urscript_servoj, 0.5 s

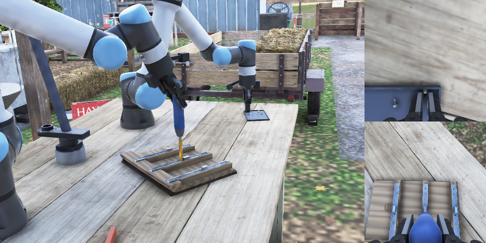R joints 31 -4 121 142 81 -21, 406 -8 231, 26 35 -90, 81 -59 1, 31. L joints -45 18 122 140 90 -28, 496 670 31, 1 0 -100, -30 95 0, 6. Camera 804 -1100 524, -32 90 -30, 95 32 -5
servoj([0.5430, -0.0637, 2.1143, 2.4748, 1.4054, -0.3594]) # right
rq_move(161) # right
servoj([-0.7931, 0.3068, 2.1298, 2.4443, 1.5697, -0.4872]) # left
rq_move(238) # left

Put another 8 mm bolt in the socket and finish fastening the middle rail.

servoj([0.5435, -0.0585, 2.1220, 2.4868, 1.4068, -0.3591]) # right
rq_move(255) # right
servoj([-0.7930, 0.3113, 2.1323, 2.4445, 1.5708, -0.4876]) # left
rq_move(244) # left
